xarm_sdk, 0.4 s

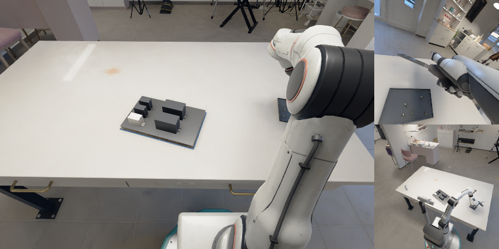R 522 -319 71, -1 -17 -98, -65 -75 14, 0, tips 93 135 113, 30 46 98, 8 46 82, -16 47 78, -41 59 64. Base. Head 0 50. Camera 18 155 592, 64 0 -77, 0 -100 0
arm.set_servo_cartesian([521.6, -318.5, 70.9, 171.9, -5.9, -40.4])
arm.set_gripper_position(0)
arm.move_thumb(92.7, 135.4, 112.6)
arm.move_index(30.4, 45.8, 97.9)
arm.move_middle(7.6, 45.7, 82.1)
arm.move_ring(-16.2, 46.6, 78.3)
arm.move_little(-41.4, 59.4, 63.6)
base.move(0.0, 0.0, 0.0)
head.move(0.0, 50.1)

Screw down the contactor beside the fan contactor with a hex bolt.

arm.set_servo_cartesian([544.7, -287.4, 48.6, 182.8, -9.0, -64.5])
arm.move_thumb(91.1, 135.6, 113.5)
arm.move_index(30.7, 46.2, 93.8)
arm.move_middle(7.8, 48.6, 81.4)
arm.move_ring(-16.4, 48.9, 76.0)
arm.move_little(-41.4, 59.5, 63.6)
